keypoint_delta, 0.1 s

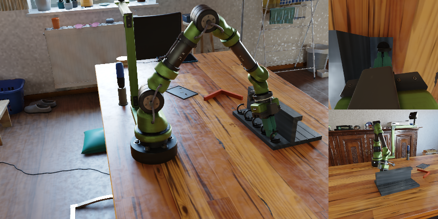R 368 648 1106, 23 94 -26, -87 8 -48, 6. Camera 1447, -2 44 90, 100 4 0

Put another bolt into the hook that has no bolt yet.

R500502499494501497505500503
